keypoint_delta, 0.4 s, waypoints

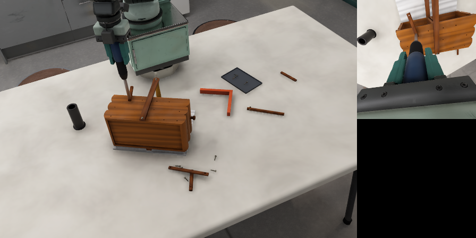R -231 604 886, 3 100 -7, 98 -4 -18, 34. Camera 920, -5 70 71, 100 8 0

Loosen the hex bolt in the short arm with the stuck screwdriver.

R495510500546500500479500512
